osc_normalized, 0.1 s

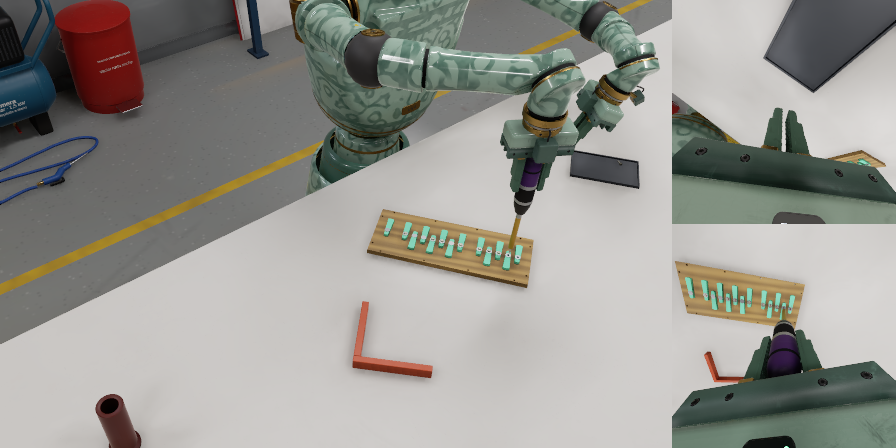R 640 -180 961, 0 0 -100, 53 85 0, 32. L 509 156 835, -26 -29 -92, 84 -55 -6, 7. Base. Camera 1151 -998 1704, -58 45 -68, 61 79 1

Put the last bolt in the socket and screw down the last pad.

[0.000, 0.000, 0.000, 0.000, 0.000, 0.000, 0.58, 0.036, 0.053, 0.000, 0.004, -0.043, -0.191, 0.85, 0.000, 0.000, 0.000]
